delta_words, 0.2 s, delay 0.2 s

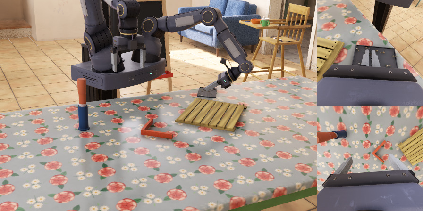R -109 423 1537, 0 100 0, 87 0 49, 110. L 269 652 1976, -80 57 15, 18 0 98, 6. Base. Camera 1446, 1 36 93, 100 -2 0

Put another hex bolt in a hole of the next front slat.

R right 0 open 1 L right 10 up 21 near 26 tipnear 1 ccw 3 tipright 12 close 6 B500500500
